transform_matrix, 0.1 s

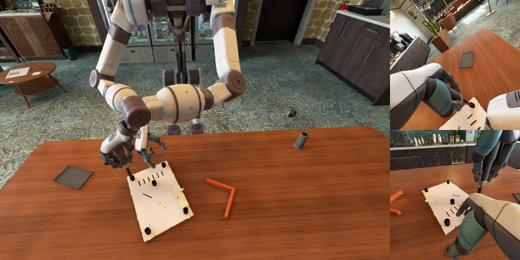R 560 -125 808, 13 51 -85, 89 -43 -12, 60, tips 21 3 153, 21 113 154, 8 54 93. L 661 -239 912, 6 7 -100, -26 97 5, 19, tips 23 -36 153, 35 -77 155, 9 -74 154. Base. Camera 1112 38 1487, -73 3 -68, 5 100 -2
right matrix: 0.431 0.893 0.131 0.560 0.745 -0.434 0.507 -0.125 0.509 -0.121 -0.852 0.808; gripper: 0.060; thumb: 0.021 0.003 0.153; index: 0.021 0.113 0.154; middle: 0.008 0.054 0.093
left matrix: -0.965 -0.255 0.062 0.661 -0.251 0.965 0.072 -0.239 -0.079 0.054 -0.995 0.912; gripper: 0.019; thumb: 0.023 -0.036 0.153; index: 0.035 -0.077 0.155; middle: 0.009 -0.074 0.154
base: 0.000 0.000 0.000

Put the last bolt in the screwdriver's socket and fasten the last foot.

right matrix: 0.430 0.893 0.133 0.560 0.745 -0.434 0.506 -0.125 0.510 -0.119 -0.852 0.809; index: 0.021 0.114 0.155
left matrix: -0.965 -0.255 0.063 0.660 -0.250 0.966 0.071 -0.239 -0.079 0.053 -0.995 0.907; gripper: 0.004; thumb: 0.028 -0.069 0.141; index: 0.030 -0.052 0.144; middle: 0.009 -0.064 0.149
